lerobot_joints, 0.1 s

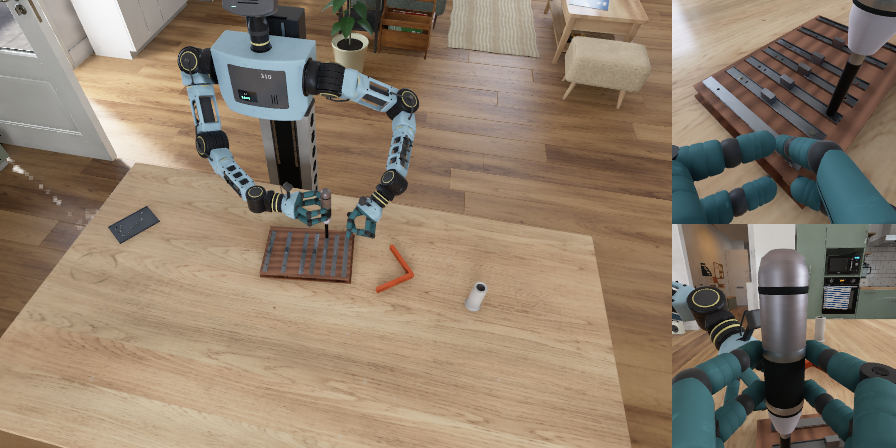R joints 35 -12 -54 60 111 -39 0, 423 301 164, -3 100 1, 100 3 0, 25, tips 18 -21 131, 19 21 130, -19 21 130, -19 -21 130. L joints -46 55 27 108 111 -41 21, 415 380 54, 64 -51 -57, -63 -78 0, 0, tips 1 -1 132, 19 -13 105, -19 -13 106, -19 13 106. Torso joints 661. Base. Camera 1275 545 1166, -62 -15 -77, -23 97 -1
{"right_j1.pos": 34.9, "right_j2.pos": -12.4, "right_j3.pos": -53.7, "right_j4.pos": 60.1, "right_j5.pos": 110.9, "right_j6.pos": -39.3, "right_j7.pos": 0.3, "right_grip.pos": 23, "right_thumb_x.pos": 18.4, "right_thumb_y.pos": -20.8, "right_thumb_z.pos": 130.7, "right_index_x.pos": 18.6, "right_index_y.pos": 20.7, "right_index_z.pos": 130.0, "right_middle_x.pos": -18.6, "right_middle_y.pos": 20.7, "right_middle_z.pos": 130.3, "right_ring_x.pos": -18.6, "right_ring_y.pos": -20.7, "right_ring_z.pos": 130.1, "left_j1.pos": -45.9, "left_j2.pos": 54.6, "left_j3.pos": 27.2, "left_j4.pos": 107.9, "left_j5.pos": 110.6, "left_j6.pos": -40.8, "left_j7.pos": 21.5, "left_grip.pos": 0, "left_thumb_x.pos": 1.3, "left_thumb_y.pos": -0.5, "left_thumb_z.pos": 132.2, "left_index_x.pos": 18.6, "left_index_y.pos": -12.8, "left_index_z.pos": 105.3, "left_middle_x.pos": -18.6, "left_middle_y.pos": -12.6, "left_middle_z.pos": 105.8, "left_ring_x.pos": -18.6, "left_ring_y.pos": 12.7, "left_ring_z.pos": 105.8, "t1.pos": 661.4, "forward.pos": 0.0, "left.pos": 0.0, "turn_left.pos": 0.0}

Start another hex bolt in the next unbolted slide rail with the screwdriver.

{"right_j1.pos": 34.9, "right_j2.pos": -12.4, "right_j3.pos": -53.8, "right_j4.pos": 59.9, "right_j5.pos": 110.8, "right_j6.pos": -39.2, "right_j7.pos": 0.3, "right_grip.pos": 9, "right_thumb_x.pos": 18.4, "right_thumb_y.pos": -1.6, "right_thumb_z.pos": 123.6, "right_index_x.pos": 18.6, "right_index_y.pos": -11.0, "right_index_z.pos": 113.3, "right_middle_x.pos": -17.6, "right_middle_y.pos": -11.5, "right_middle_z.pos": 113.7, "right_ring_x.pos": -18.6, "right_ring_y.pos": 10.2, "right_ring_z.pos": 114.2, "left_j1.pos": -45.9, "left_j2.pos": 54.6, "left_j3.pos": 27.2, "left_j4.pos": 107.8, "left_j5.pos": 110.6, "left_j6.pos": -40.8, "left_j7.pos": 21.5, "left_grip.pos": 0, "left_thumb_x.pos": 1.4, "left_thumb_y.pos": -0.5, "left_thumb_z.pos": 132.3, "left_index_x.pos": 18.6, "left_index_y.pos": -12.9, "left_index_z.pos": 105.2, "left_middle_x.pos": -18.6, "left_middle_y.pos": -12.7, "left_middle_z.pos": 105.8, "left_ring_x.pos": -18.6, "left_ring_y.pos": 12.9, "left_ring_z.pos": 105.9, "t1.pos": 661.2, "forward.pos": -0.1, "left.pos": 0.1, "turn_left.pos": 0.0}
